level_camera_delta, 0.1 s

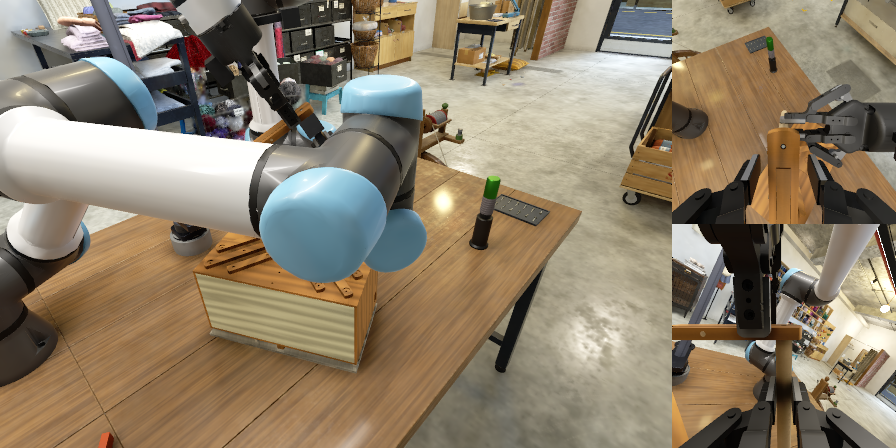R -24 248 593, -27 1 96, 83 -50 24, 15. L -86 187 595, 48 86 14, 28 1 -96, 50. Camera 619, -1 57 82, 100 3 0

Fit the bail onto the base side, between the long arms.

R500500500500500500485 L501500501500500500460
